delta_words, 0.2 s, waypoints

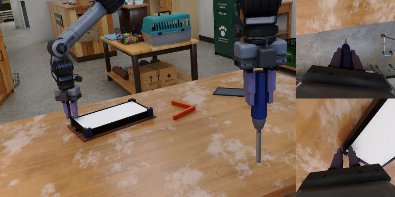R -370 532 1322, 1 100 0, 97 0 -22, 21. L 214 277 695, 0 100 -1, 100 0 7, 30. Base. Camera 583, -3 35 94, 100 10 0

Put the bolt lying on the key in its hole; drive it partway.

R right 0 tipaway 0 open 7 L up 1 tipaway 0 close 30 B500500500
